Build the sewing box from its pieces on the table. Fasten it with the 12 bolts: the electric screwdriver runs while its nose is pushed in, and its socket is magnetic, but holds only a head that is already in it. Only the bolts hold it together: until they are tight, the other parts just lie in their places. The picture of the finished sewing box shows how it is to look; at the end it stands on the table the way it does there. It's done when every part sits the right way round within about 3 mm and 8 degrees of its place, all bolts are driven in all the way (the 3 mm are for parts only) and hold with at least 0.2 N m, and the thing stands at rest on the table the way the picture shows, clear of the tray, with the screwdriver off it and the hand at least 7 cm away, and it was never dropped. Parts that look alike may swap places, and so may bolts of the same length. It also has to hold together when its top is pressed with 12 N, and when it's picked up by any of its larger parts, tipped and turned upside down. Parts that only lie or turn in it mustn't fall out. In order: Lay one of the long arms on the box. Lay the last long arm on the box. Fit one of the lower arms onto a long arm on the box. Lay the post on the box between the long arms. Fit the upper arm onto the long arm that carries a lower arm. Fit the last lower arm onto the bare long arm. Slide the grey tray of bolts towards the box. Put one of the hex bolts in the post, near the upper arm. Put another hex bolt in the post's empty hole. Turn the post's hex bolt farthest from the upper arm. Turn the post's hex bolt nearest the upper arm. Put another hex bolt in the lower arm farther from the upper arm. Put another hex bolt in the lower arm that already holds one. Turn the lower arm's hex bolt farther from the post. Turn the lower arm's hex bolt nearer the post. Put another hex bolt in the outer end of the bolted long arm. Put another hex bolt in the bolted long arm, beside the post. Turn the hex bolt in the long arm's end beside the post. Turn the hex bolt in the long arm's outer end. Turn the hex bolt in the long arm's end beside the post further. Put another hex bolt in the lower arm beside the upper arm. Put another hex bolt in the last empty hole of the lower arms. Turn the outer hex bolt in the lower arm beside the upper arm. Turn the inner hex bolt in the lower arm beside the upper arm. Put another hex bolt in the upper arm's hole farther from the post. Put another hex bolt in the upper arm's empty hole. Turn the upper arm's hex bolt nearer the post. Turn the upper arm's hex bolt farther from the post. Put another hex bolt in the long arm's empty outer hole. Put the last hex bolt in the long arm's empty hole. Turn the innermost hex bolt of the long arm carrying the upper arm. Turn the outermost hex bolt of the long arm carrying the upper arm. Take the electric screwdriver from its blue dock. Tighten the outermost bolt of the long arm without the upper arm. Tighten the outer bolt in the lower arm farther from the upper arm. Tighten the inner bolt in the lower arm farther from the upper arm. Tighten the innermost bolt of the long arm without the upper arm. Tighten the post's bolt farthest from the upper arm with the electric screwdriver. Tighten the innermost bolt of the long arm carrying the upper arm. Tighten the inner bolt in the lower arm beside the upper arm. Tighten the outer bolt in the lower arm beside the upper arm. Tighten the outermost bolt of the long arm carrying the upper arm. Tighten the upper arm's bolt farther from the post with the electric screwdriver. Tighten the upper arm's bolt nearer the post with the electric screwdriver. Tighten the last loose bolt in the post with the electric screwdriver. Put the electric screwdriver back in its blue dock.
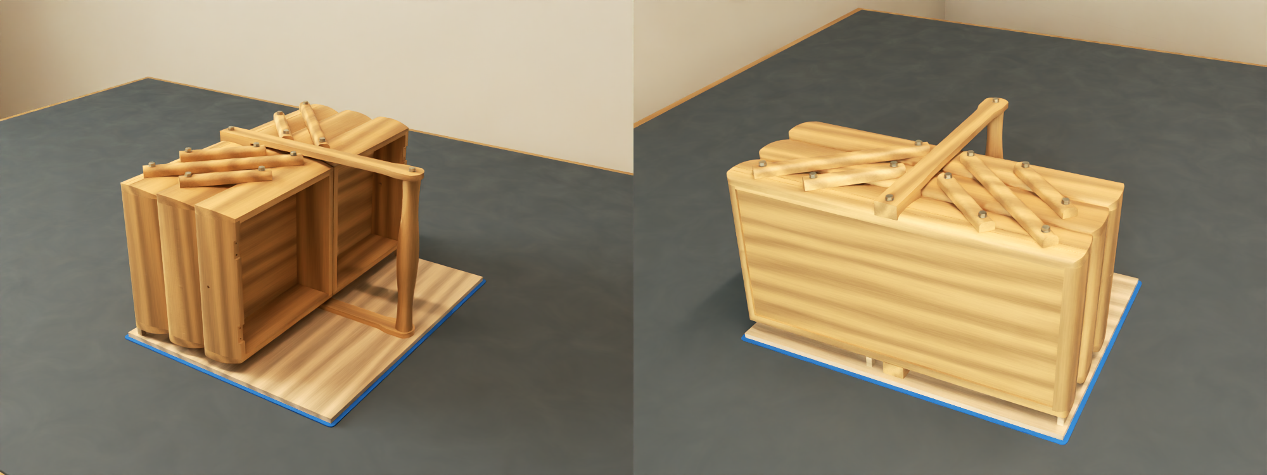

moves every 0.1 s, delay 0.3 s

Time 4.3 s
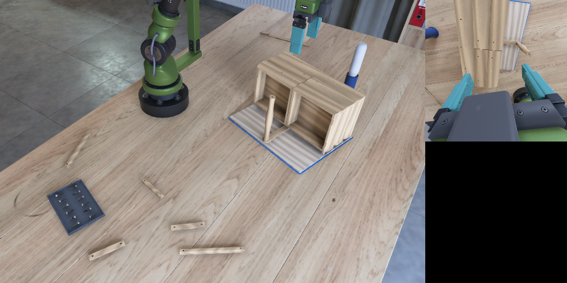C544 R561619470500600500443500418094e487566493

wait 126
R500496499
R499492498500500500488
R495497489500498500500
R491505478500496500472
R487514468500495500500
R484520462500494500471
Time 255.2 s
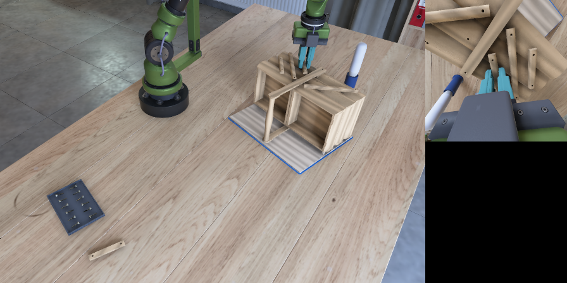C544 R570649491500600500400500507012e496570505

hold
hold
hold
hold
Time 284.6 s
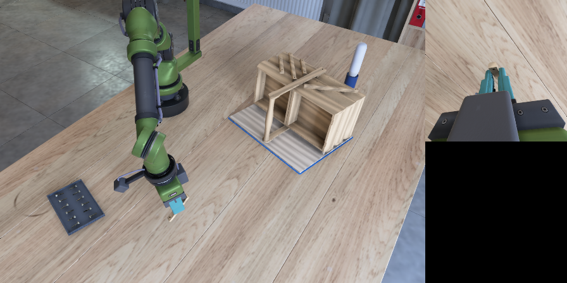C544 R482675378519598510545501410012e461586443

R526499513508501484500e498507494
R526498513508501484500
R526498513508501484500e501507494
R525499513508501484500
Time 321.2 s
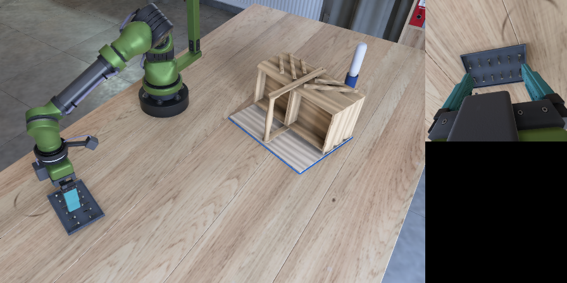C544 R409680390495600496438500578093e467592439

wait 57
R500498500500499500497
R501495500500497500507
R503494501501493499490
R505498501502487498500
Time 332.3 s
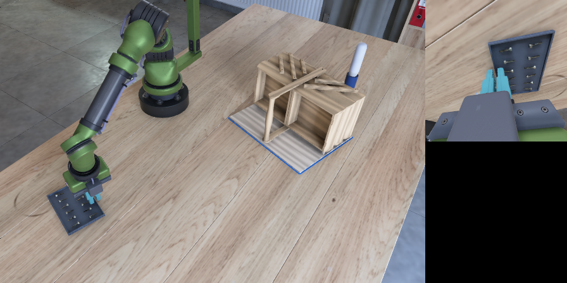C544 R423689395487598516421500438008e465590440

R500502500
R500502500
R500501500500500500492
hold
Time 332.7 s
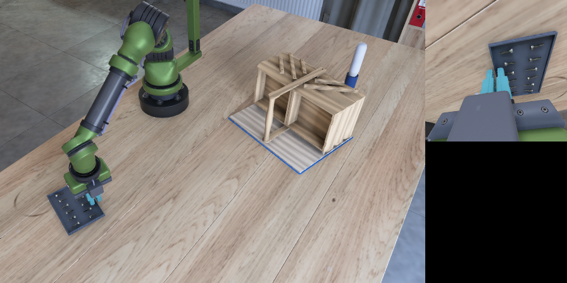C544 R424691395487598516421500438008e465591440

hold
hold
hold
hold
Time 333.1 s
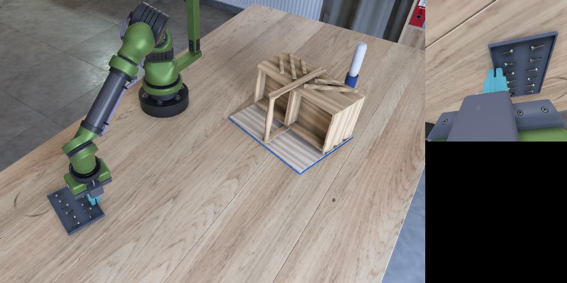C544 R424691395487598516421500438002e465591440

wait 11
R501500501
R502500501
R505500502500501500500
R508500502501502500500
R512500503501503499500
R515501503
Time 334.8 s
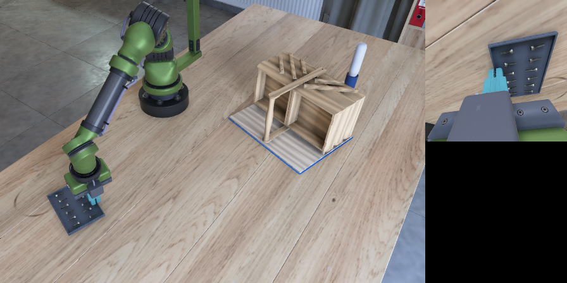C544 R424691395487598516421500438002e465591440

R518502504500504498500
R521502504501504498500
R523502505501504498500
R524501505501504498500
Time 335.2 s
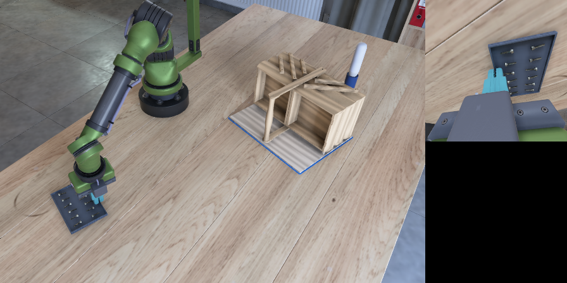C544 R426691395486598516420498440003e467590441

R525500505500504498500
R525500505500504498500
R522500505500505498500
R521501505501505498500
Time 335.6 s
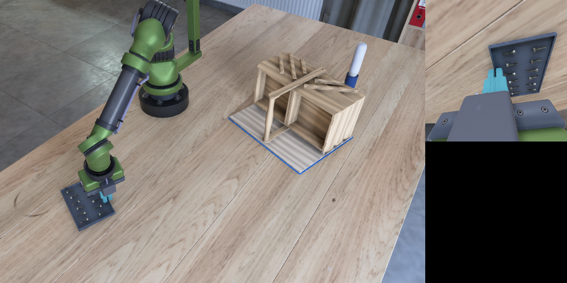C544 R432691397487598517417498445002e471589442

R522501505501505498500
R523501505501504498500
R523502505500504498500
R524502505500504498500e512500505
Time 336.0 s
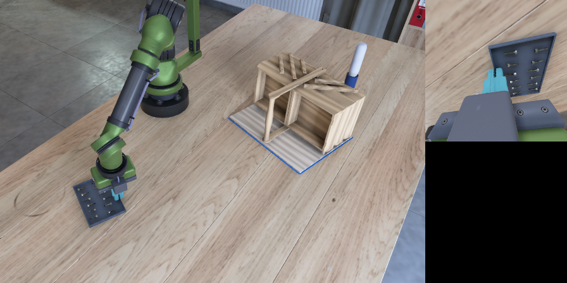C544 R439691398488598517414499450003e474588444

R524502505500504498500
R523502506501505498500
R523502506501504498500
R521501505501504498500
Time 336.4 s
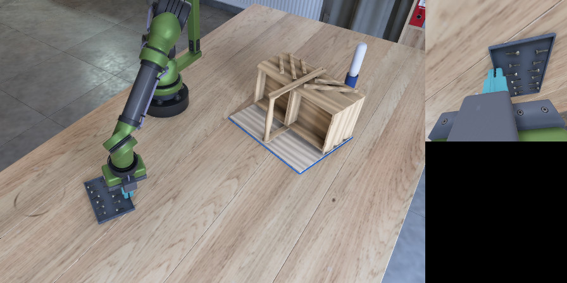C544 R446691400489598518411498454002e478587446

R518501504500504498500
R514501504
R511501503501502498500
R510502503501502498500
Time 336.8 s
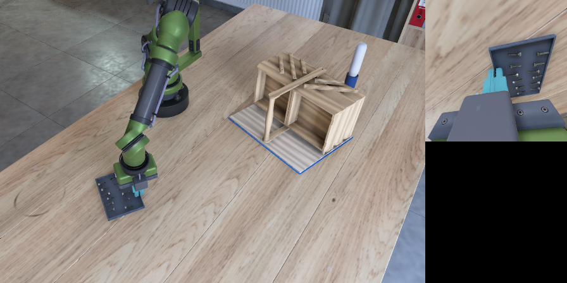C544 R452691402489598519409498458003e482587448

hold
hold
hold
hold
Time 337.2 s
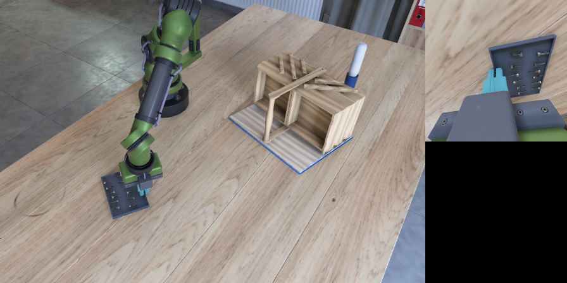C544 R455691402490598519408498460003e483586448

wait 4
R506502502501501498514
R506502502501501498506
hold
R505502501
hold
hold
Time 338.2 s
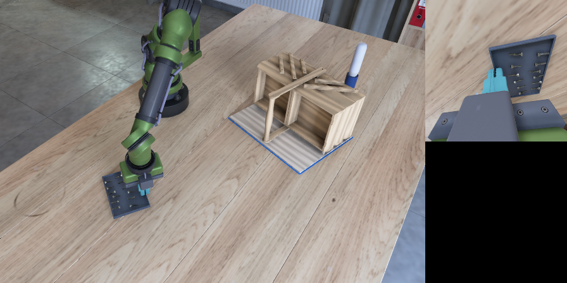C544 R455691402490598519408499460003e483586448

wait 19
R502500501
R502495501
R501488501500500499516
R498479499498500499500
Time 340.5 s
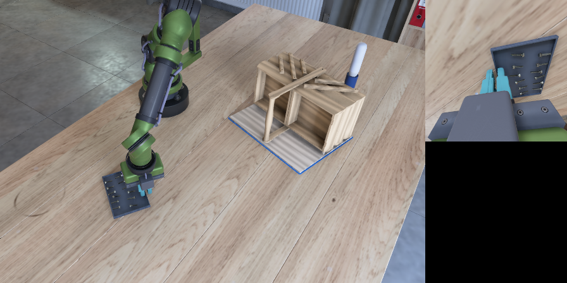C544 R456691402491598519408500461008e483586448

R490473498495500498540
R480472496490500495540
R474474495486500493540
R474478495486500494540
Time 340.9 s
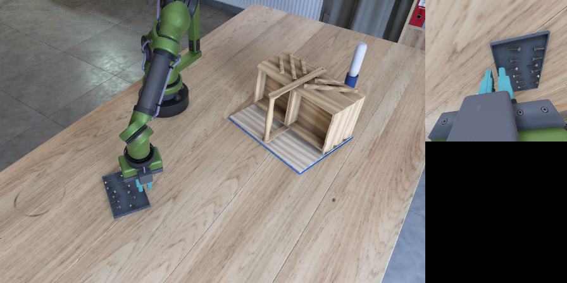C544 R455685402492598517408500461020e482584451

R479485497489500495538
R486495498493500497500
R493502499
R498503500499500500500
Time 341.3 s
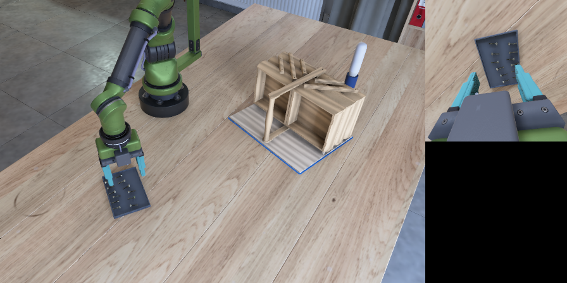C544 R445674400501600499408501461077e473574459

hold
hold
hold
hold
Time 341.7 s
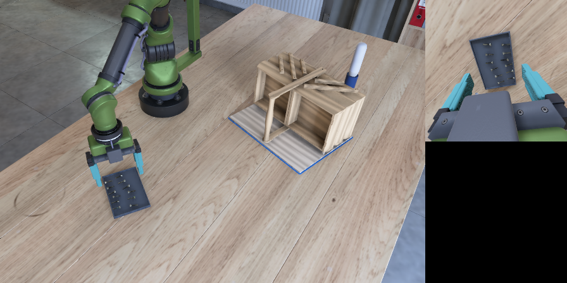C544 R442674400503600494408500461094e469573461

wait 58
R500499500
R500496500500499500500
R500493500501498501489
R502495500504494504500
R503499501507489506479
R503502501509486508500
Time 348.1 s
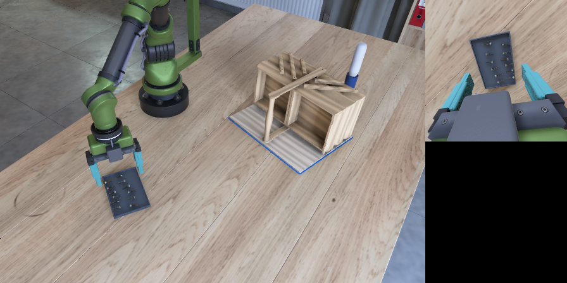C544 R442673400503600494408500460094e469572461

R502504500509485508486
R502504500509486508500
R502504501509486508491
R502504501509486509500
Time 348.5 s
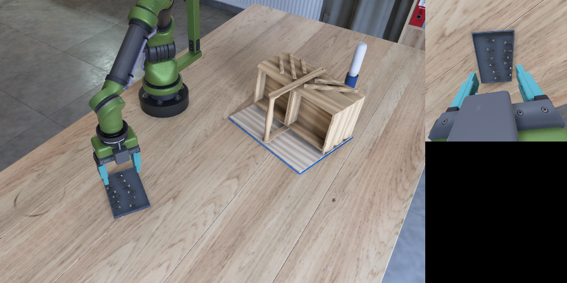C544 R444673400494600504416497445066e472574460

R501504500509486509493
R502504500508486509500
R502505499507486509494
R502505499507486510500
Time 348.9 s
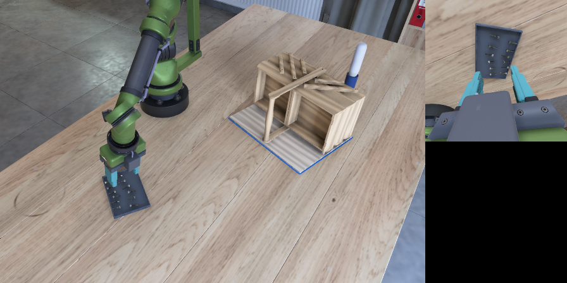C544 R444675401479597515430496429048e477578456

R501504499507486510493e519511497
R501503499506486510500
R501503498505486511500
R502503498504485511500
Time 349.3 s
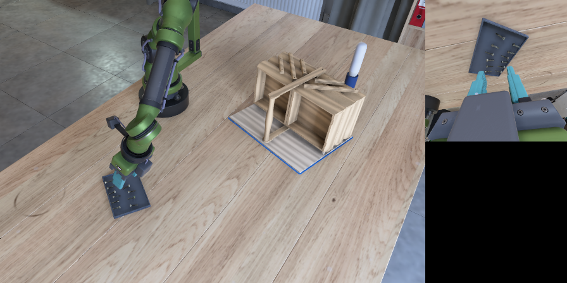C544 R445677400462591519447496415035e482582453

R502503497504485512500
R502503497503486512500
R502503497503486512500
R502503496502486512500
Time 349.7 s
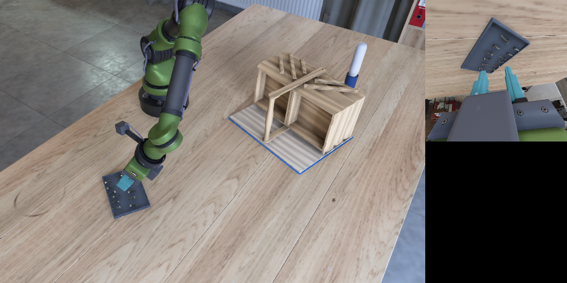C544 R445678400445582515468496405034e490586453

R502503496502486512500
R502502497502486512500
R503503496502486512500
R503505496502486511500
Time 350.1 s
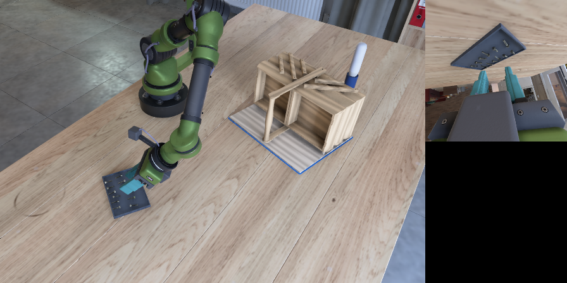C544 R446679398429570505489495401034e499590455

R503506496502487510500
R502508498501491507500
R501509499500496504500
R500507500
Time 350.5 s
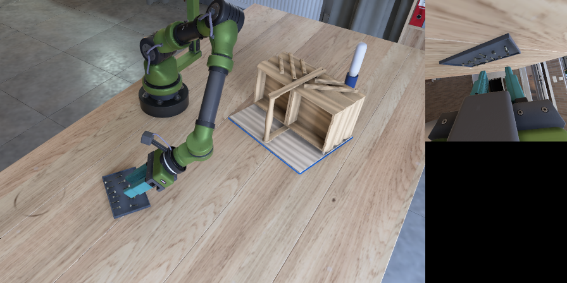C544 R447681396418557491510499401034e507595458

hold
hold
hold
hold
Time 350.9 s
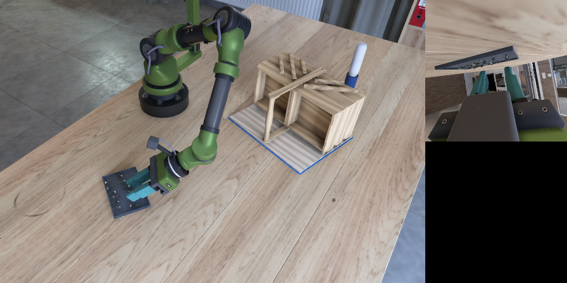C544 R448684396416553486516500401034e512600459

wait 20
R500500500500500500478
R500502500
R500503500
R500504499
R500504499
R500504500
R500504501
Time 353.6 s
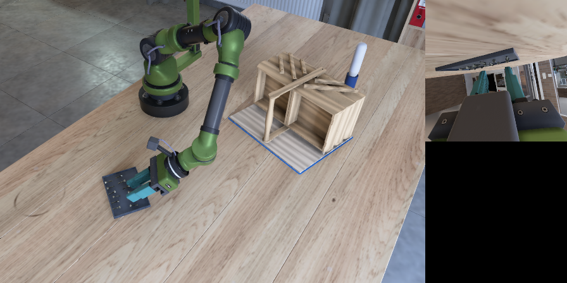C544 R448685396416553486516500401029e512601458

R500503501
R500503500
R500503499
R500504499
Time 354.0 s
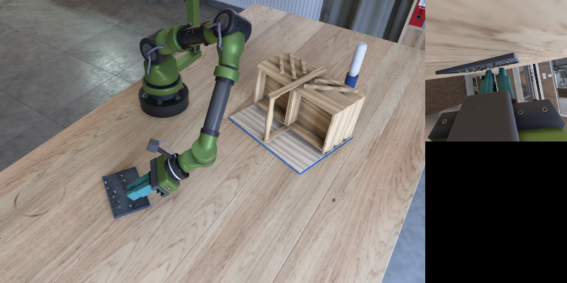C544 R448686396416553486516500401012e512602458

R500504500
R500503500
R500502500
R500502500
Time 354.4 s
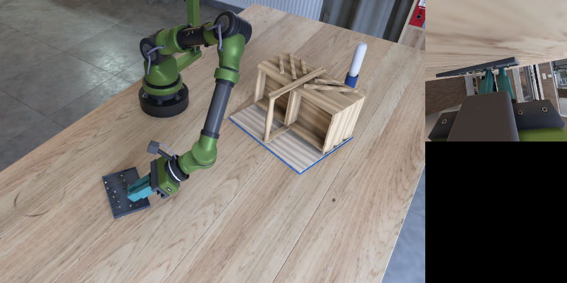C544 R448688396416553486516500401012e512603457

R500502500
R500502500500500500488
hold
hold
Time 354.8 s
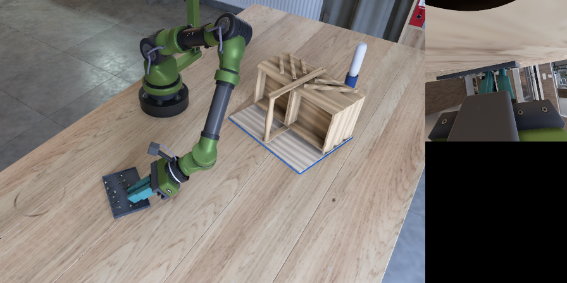C544 R448689396416553486516500401012e513604457

hold
hold
hold
hold
hold
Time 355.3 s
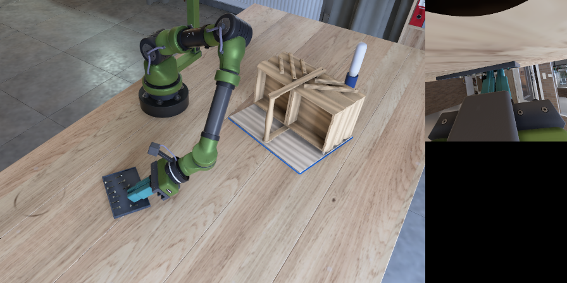C544 R448689396416552486516500401006e513604457

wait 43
R500500500
R500495500
R503487500500500498500
R510479500500501497500
R521477500501504495500
R534480500501506492500
R544484501501508490500
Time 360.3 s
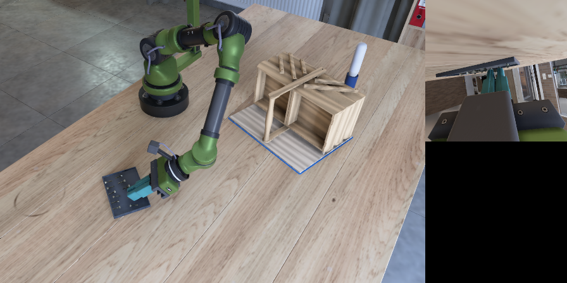C544 R448686396417554486516499401006e512601458

R549487502501508488500
R549487503501508488500
R548486504501508488500
R547485507501508488500
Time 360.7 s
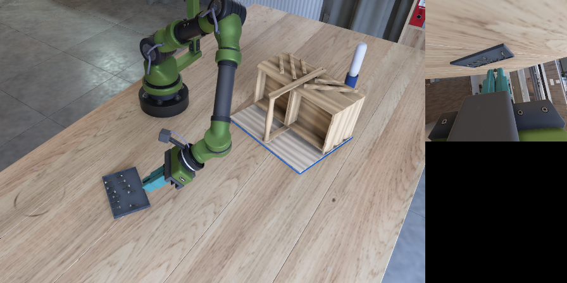C544 R461678396422562493508499400006e508593461

R546485509500508488500
R547486511499508488500
R547486512499508489500
R547485514499508489500
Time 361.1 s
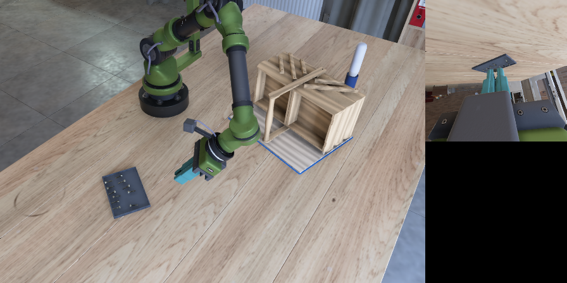C544 R482671398434575502496500400006e506590463

R548484517498508488500e502495511
R547484520498508488500
R545485521498508489500
R544485523498508489500
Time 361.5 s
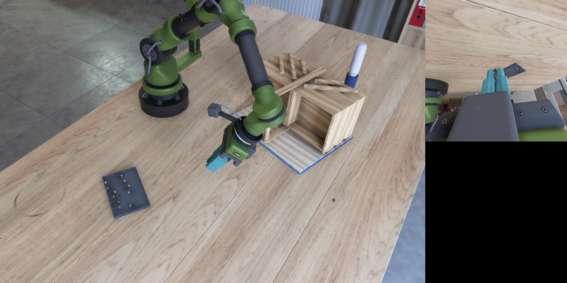C544 R502665403449585508485500401006e506587466

R542486524497508489500
R541485526497507489500
R539485527497507490500
R538484528496508490500
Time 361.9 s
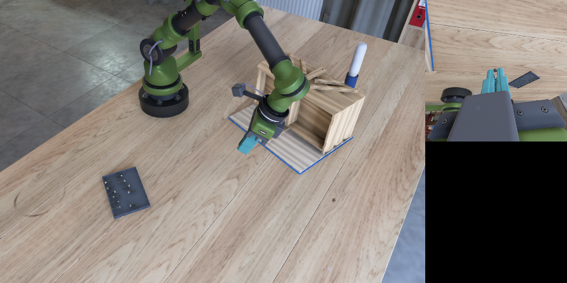C544 R522658412465593510473500404006e506584472

R537483529496508489500
R536482531496507489500
R535483533495507490500e494490525
R534485535495508490500
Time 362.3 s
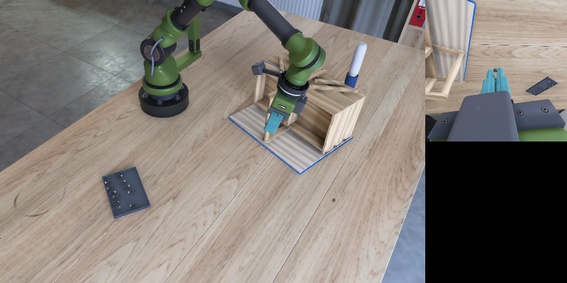C544 R539652424480598508462500407006e504579480

R533487536495508490500
R531489537495507490500
R530491539494507490500
R528494540494508491500
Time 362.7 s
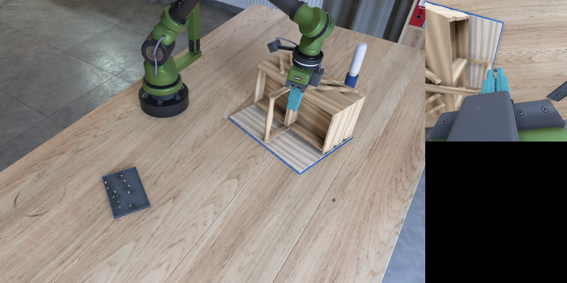C544 R554644438496600502452500412006e501574490

R527497541494508491500
R525497542493508491500
R522496543493508491500
R518495543493508491500
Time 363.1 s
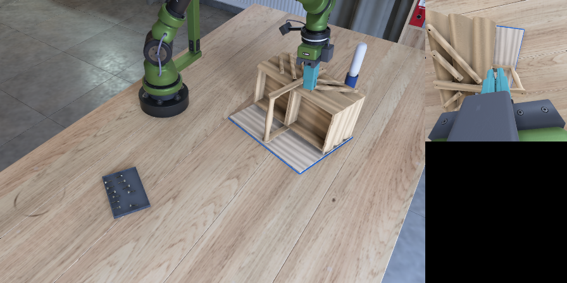C544 R567641454510599493443500418006e497571499

R516495542493507491500e488496511
R514496539493507492500e491497505
R512497533494506494500e496499503
R508502524496504496500
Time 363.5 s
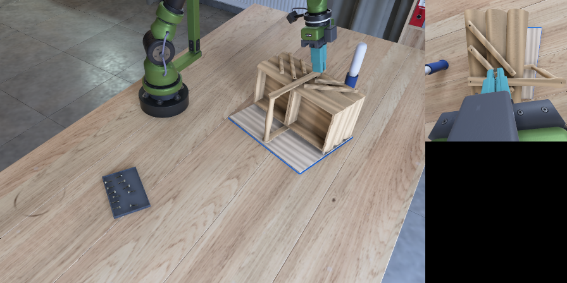C544 R577639472521596481433499425006e492569508

R504507512e502501500
R501508504500501499500
hold
hold
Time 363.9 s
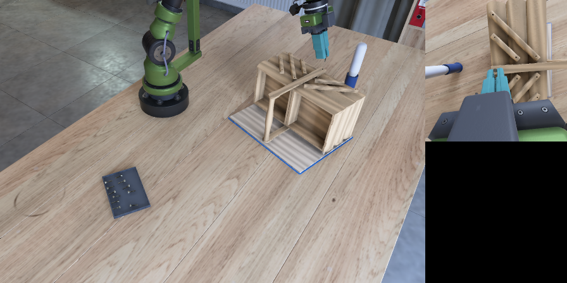C544 R582638486528591470428499431006e490568511

hold
hold
hold
hold
hold
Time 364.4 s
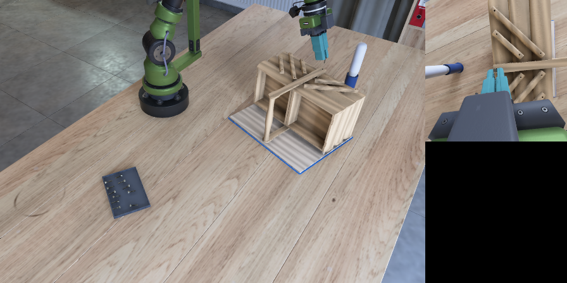C544 R582640487528591470427500432006e491568510

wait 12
R500501500
R500504500
R501507500
R501508500e503501496
R500507500
R499506500
R499505501
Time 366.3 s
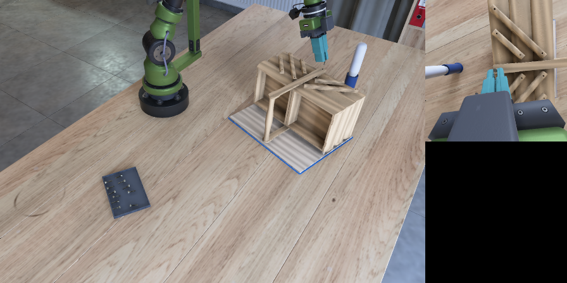C544 R582642487528591470427500432006e491568510

R500504500
hold
R500501500
hold
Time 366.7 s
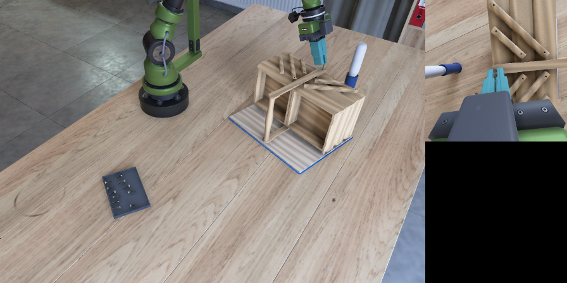C544 R582645487528591470427500432006e492569509

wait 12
R500500500502501502500
R500500500503502503500
hold
R500501500
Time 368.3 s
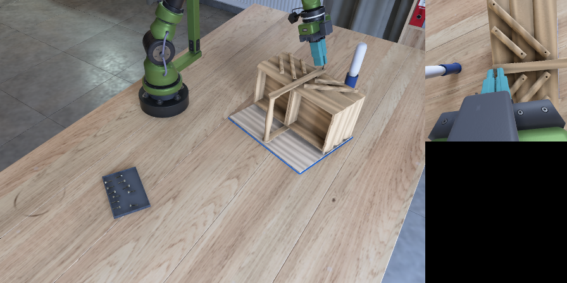C544 R582645488528591470427500432006e492569509

R500502500
R500502500
R500502500
hold
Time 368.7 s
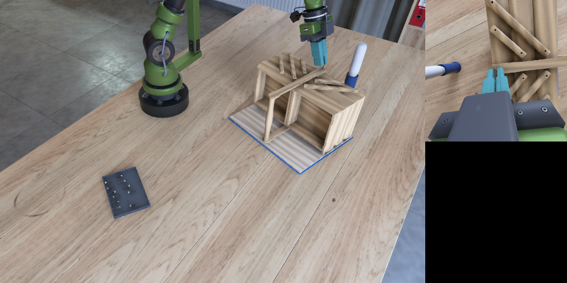C544 R582645488525593472426500433006e493569509

R500501500
hold
hold
hold
hold
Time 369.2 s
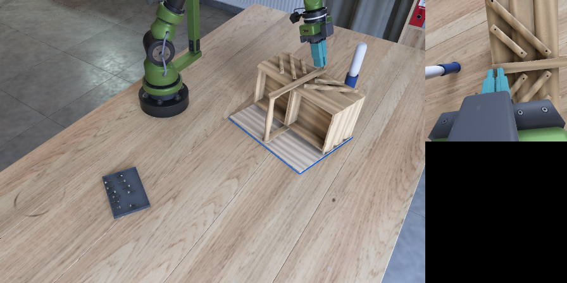C544 R582646488525593472426500433006e494569509

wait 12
R500500500500499501500
R500501499501498501500
R501502499502498501500
hold
R500502500
hold
